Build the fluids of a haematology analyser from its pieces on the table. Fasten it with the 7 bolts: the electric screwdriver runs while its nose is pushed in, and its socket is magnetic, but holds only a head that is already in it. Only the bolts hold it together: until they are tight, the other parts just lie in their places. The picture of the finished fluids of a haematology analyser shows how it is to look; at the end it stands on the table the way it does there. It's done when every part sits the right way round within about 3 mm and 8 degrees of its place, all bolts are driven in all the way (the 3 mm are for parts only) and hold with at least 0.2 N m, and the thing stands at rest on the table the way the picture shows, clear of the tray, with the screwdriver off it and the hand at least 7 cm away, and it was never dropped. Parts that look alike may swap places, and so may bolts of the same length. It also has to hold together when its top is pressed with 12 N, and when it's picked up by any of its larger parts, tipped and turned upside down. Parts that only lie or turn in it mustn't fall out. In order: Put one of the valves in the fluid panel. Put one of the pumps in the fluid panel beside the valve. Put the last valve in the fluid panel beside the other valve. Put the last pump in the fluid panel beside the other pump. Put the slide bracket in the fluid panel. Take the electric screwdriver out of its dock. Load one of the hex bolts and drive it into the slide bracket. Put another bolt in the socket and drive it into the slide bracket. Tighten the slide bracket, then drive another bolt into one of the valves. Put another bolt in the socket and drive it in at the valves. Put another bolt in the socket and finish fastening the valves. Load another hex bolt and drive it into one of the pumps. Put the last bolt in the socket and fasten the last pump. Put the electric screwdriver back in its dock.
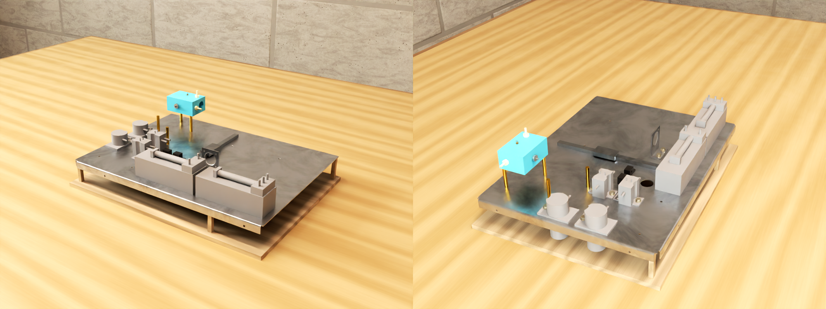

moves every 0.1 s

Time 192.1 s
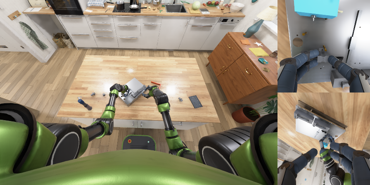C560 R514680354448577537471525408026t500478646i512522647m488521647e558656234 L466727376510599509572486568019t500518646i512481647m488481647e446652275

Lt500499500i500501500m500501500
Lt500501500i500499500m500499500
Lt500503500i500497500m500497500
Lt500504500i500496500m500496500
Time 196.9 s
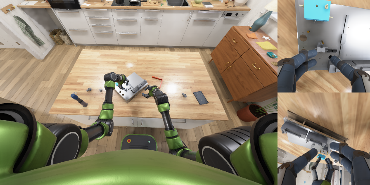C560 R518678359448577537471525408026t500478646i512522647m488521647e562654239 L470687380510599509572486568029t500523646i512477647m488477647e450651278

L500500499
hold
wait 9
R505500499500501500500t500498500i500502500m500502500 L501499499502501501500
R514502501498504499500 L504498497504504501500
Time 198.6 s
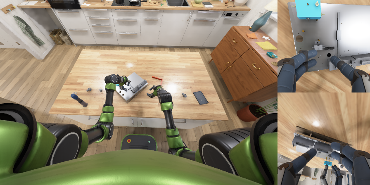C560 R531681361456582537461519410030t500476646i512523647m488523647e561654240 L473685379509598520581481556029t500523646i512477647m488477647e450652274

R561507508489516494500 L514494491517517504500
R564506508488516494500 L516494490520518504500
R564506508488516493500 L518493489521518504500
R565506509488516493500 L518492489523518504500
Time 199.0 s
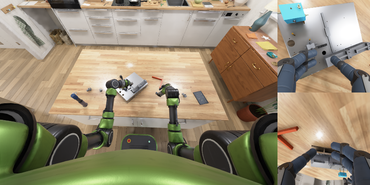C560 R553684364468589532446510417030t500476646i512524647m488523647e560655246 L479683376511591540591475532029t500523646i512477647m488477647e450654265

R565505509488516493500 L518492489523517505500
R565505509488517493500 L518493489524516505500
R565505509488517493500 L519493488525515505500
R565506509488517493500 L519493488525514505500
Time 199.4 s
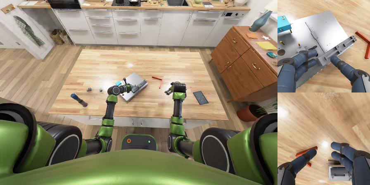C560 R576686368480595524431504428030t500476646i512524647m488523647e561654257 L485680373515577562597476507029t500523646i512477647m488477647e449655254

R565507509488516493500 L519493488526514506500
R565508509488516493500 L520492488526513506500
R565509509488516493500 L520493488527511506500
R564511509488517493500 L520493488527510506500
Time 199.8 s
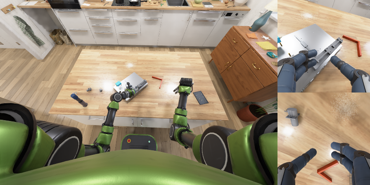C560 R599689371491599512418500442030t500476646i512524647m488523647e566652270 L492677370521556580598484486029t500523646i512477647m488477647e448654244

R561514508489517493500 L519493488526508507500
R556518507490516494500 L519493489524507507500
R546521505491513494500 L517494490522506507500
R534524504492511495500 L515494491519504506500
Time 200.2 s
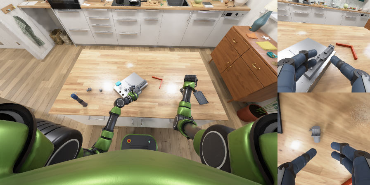C560 R618696373499600501409499458030t500476646i512524647m488523647e572647283 L499675367524533591597498475029t500523646i512477647m488477647e445654237

R521525502494508496500 L513496492516503505500
R510524501 L511496493514502504500
R503522499 L510496494513502504500
R500521499 L509496494512502504500
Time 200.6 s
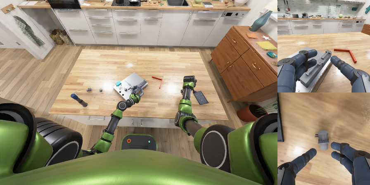C560 R622705373501600497407500463030t500476646i512524647m488523647e574644288 L503673365525519595596508474029t500523646i512477647m488477647e443653235

R499518498 L507497495509501504500
R499511499
hold
L500499499
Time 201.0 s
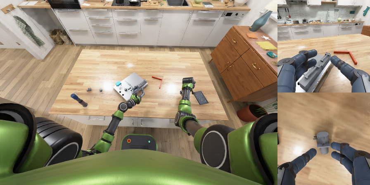C560 R622709373501600497407500463030t500476646i512524647m488523647e574644288 L504672364524514596596512474029t500523646i512477647m488477647e443653235

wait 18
R499502499
R499507499
R499509499
R500509499
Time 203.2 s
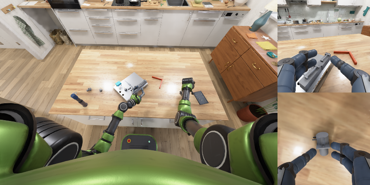C560 R622711373501600497407500463030t500476646i512524647m488523647e575644288 L504672364525514596596512474029t500523646i512477647m488477647e443653235

R500507499
R500504499
R499502499
hold
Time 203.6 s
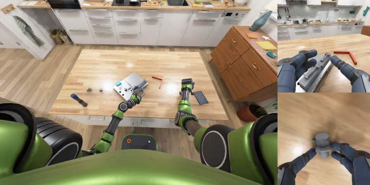C560 R622713373501600497407500463030t500476646i512524647m488523647e575644288 L504672364525514596596512474029t500523646i512477647m488477647e443653235

hold
Rt500502500i500498500m500497500
Rt500505500i500490500m500494500
Rt500505500
Rt500505500i500495500m500494500
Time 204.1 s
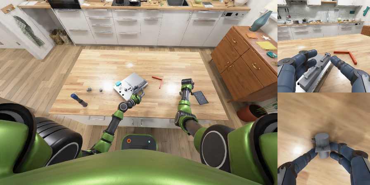C560 R622713373501600497407500463022t500479646i512517647m488519647e575644288 L504672364525514596596512474029t500523646i512477647m488477647e443653235

Rt500505500i500496500m500494500
Rt500502499i500498499m500498499
Rt500504498i500495498m500497498
Rt500507497i500493497m500494497
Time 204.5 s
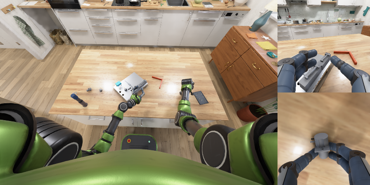C560 R622713373501600497407500463018t500481646i512516647m488517647e575644288 L504672364525514596596512474029t500523646i512477647m488477647e443653235

Rt500509497
R500496499i500493498
R500493499
R499488499
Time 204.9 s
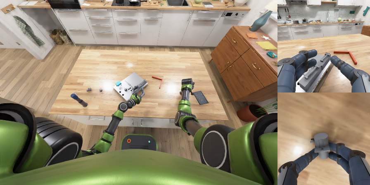C560 R622712373501600497407500463016t500482645i512515646m488516646e575644288 L504672364525514596596512474029t500523646i512477647m488477647e443653235

R499485499
R499483499
R499485499
R499489499
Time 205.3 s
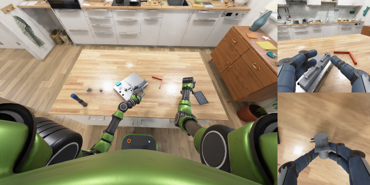C560 R622707373501600497407500463016t500482645i512515646m488516646e574644288 L504672364525514596596512474029t500523646i512477647m488477647e443653235

hold
hold
hold
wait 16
R497498500500501501500
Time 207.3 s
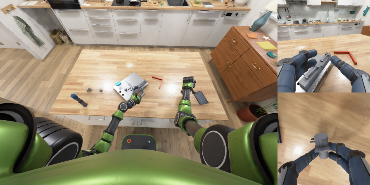C560 R621706373501600497407500463016t500482645i512515646m488516646e574644288 L504672364525514596596512474029t500523646i512477647m488477647e443653235

R489496500501503503500
R479493501501505506500
R469490502501507509500
R460487503500508512500
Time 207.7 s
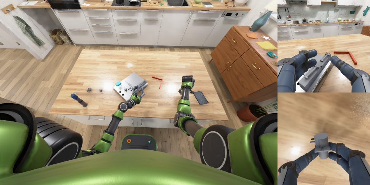C560 R614704374493600498405493469016t500482645i512515646m488516646e573645288 L504672364525514596596512474029t500523646i512477647m488477647e443653235

R451485504500510514500
R444483506500511516500
R440482505501512517500
R439481505501513518500
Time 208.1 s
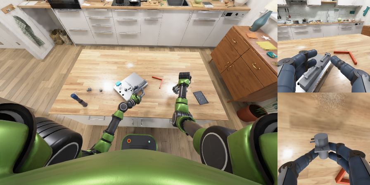C560 R595699376475597501405476481016t500482645i512515646m488516646e570645288 L504672364525514596596512474029t500523646i512477647m488477647e443653235

R439482505501513518500
R439482506500513518500
R439482506500513518500
R440481505500513518500
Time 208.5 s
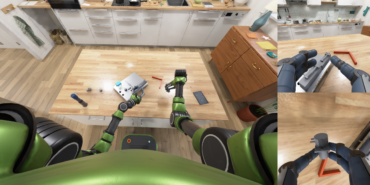C560 R573692378456590507410457496016t500482645i512515646m488516646e567645289 L504672364525514596596512474029t500523646i512477647m488477647e443653235

R440481505501513519500
R439482504501513519500
R439483504501513519500
R439483504500513518500
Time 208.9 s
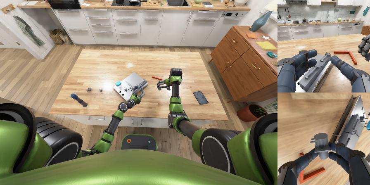C560 R554687380442580515420440507016t500482645i512515646m488516646e564645288 L504672364525514596596512474029t500523646i512477647m488477647e443653235

R440484504500513518500i500492497
R441483505501512518500
R441483505501512518500m500495499
R444484505501512517500i500493497 L501500500
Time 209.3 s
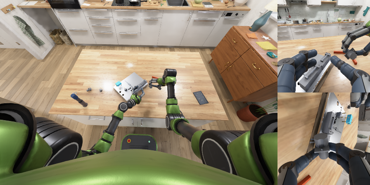C560 R531681382428565527438424519016t500482645i512515646m488516646e560646286 L505672364525514596596512474029t500523646i512477647m488477647e443653235

R451485504501510515500 L501500502
R458487503501509513500 L502500506
R466489502501507510500 L502501509
R472491501500506509500 L503501511
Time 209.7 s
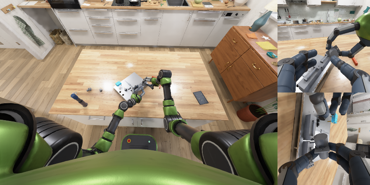C560 R517676384423554535452416524016t500482645i512515646m488516647e557647284 L505673367525514596596512474029t500523646i512477647m488477647e444653237

R476493501500505507500 L504501512
R481494501500504506500 L503500510
R488496500500503504500 L502500506
hold
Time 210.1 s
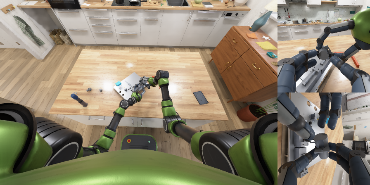C560 R511674384422549538459413527016t500482645i512515646m488516647e556648283 L506673370525514596596512474029t500523646i512477647m488477647e445654240

hold
R500499499
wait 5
Ri500493498
hold
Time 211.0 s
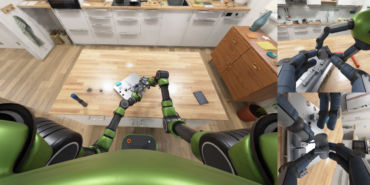C560 R510674384421548539459413527016t500482645i512515646m488516647e556648283 L506673370525514596596512474029t500523646i512477647m488477647e445654241

hold
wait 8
Rm500494498 L500500500
L501500501500498500500
L502499503499497500500
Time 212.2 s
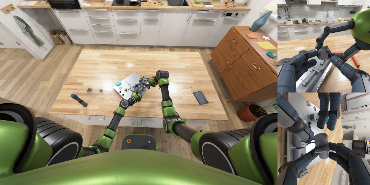C560 R510674384421548539459413527016t500482645i512515646m488516647e556648283 L506673370524514596596512474029t500523646i512477647m488477647e445654241

L503500506
L503500508
L503501509
L502501508
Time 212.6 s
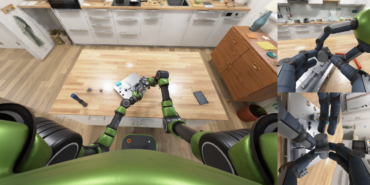C560 R510674384421548539459413527016t500482645i512515646m488516647e556648283 L507673373522515596596512476029t500523646i512477647m488477647e446654243

L502501506
L501500504
hold
hold
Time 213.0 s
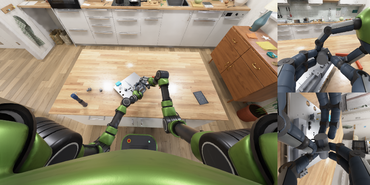C560 R510674384421548539459413527016t500482645i512515646m488516647e556648283 L508674375522515596596512476029t500523646i512477647m488477647e447655245

hold
Lt500494500i500506500m500507500
Li500511500m500511500
Lt500494500i500506500m500506500
Lt500494500i500506500m500506500
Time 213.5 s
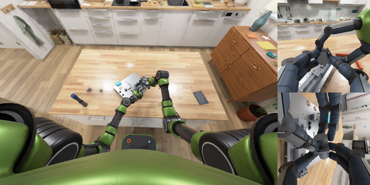C560 R511674384421548539459413527016t500482645i512515646m488516647e556648283 L508674375522515596596512476018t500519646i512483647m488484647e447655245

Lt500496499i500502499m500502499
Lt500493497i500505498m500505498
Lt500491496i500508497m500508497
Lt500491496i500508497m500508497
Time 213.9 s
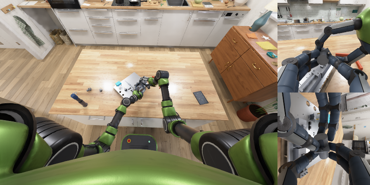C560 R510674384421548539459413527016t500482645i512515646m488516647e556648283 L508674375522515596596512476016t500517646i512483647m488484647e447655245

hold
hold
hold
hold
hold
hold
hold
hold
hold
hold
Li500508497
Lt500492497m500508497
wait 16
Rt500505499i500495499m500496499
Rt500501500i500499500m500499500
Rt500499500i500501500m500501500
Rt500498500i500503500m500503500
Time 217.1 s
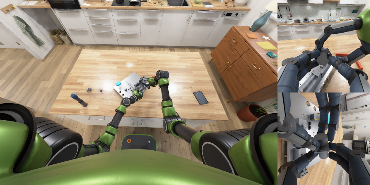C560 R510674384421548539459413527018t500481646i512515647m488517647e556648283 L508674375522515596596512476016t500517645i512484647m488484647e447655245

Rt500497500i500503500m500504500
Rm500503500
hold
Rt500500499i500503500m500501500
Rt500501500
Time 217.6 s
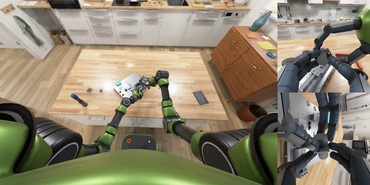C560 R510674384421548539459413527024t500478645i512518647m488520647e556648283 L508674375522515596596512476016t500517645i512484647m488485647e447655245

R503497497t500501500
R506495496t500500501
R510493494t500499500
R513491493 L500500499501500501500
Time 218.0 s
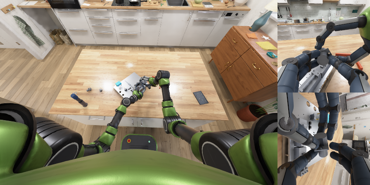C560 R512673383422548539459413527025t500478646i512521647m488521647e556648282 L508674375522515596596512476016t500517645i512484647m488485647e447655245

R514491492 L498501498505501505500
R514490492 L496502498509503509500
R515490492 L493502497513505514500
R516489493500503501500 L491503497516506518500
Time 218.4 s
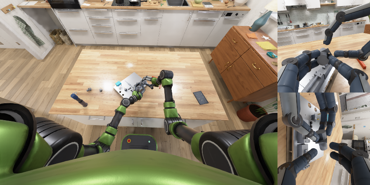C560 R517670381422548539459413527025t500478645i512521647m488521647e558649280 L507674375524509597594523475016t500517645i512484647m488485647e447654245

R518486498499508503500 L489504497520507522500
R520484503497514505500 L488505497523509525500
R519484508496517506500 L486504497524510527500
R518485511496517506500 L486504497525511529500
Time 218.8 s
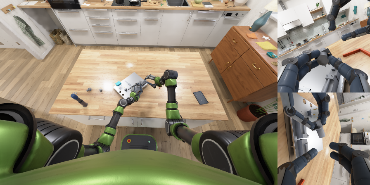C560 R524665382425546548467412534025t500478645i512521647m488521647e560649279 L503675374533492594580554476016t500517645i512484647m488485647e447654244

R515487511496516505500 L486504497525511529500
R512488510497514505500 L486504497525512529500
R510490508498512504500 L485504497524512529500
R510491507498511504500 L485503497524512530500
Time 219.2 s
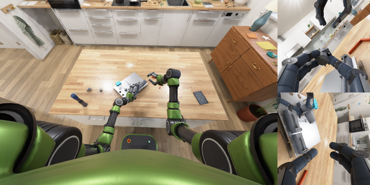C560 R528662386431544557478412542025t500478645i512521647m488521647e560649279 L499677373549481585557581485016t500517645i512484647m488485647e448655245

R510491506498510504500 L485502497523512530500
R508492505498509503500 L485502497522513530500
R505494503 L485502498522514530500
L485502498521514531500
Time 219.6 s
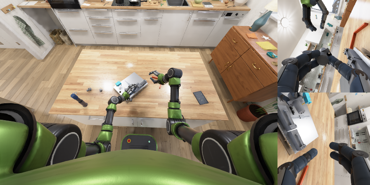C560 R532659388437543564487412546025t500478645i512521647m488521647e561649279 L493678372570481569519598507016t500517645i512484647m488485647e449655247

L485502498521514531500
L485501497520514531500
L485501497520515531500
L485500497519515532500
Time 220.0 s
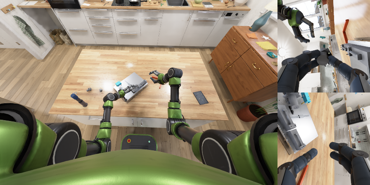C560 R532658388437543565488412546025t500478645i512521647m488521647e561649280 L489679371585496552486594530015t500517645i512484647m488485647e449655251

L485500498518516532500
L485500498517516533500
L486500498516516533500
L486500497515516533500
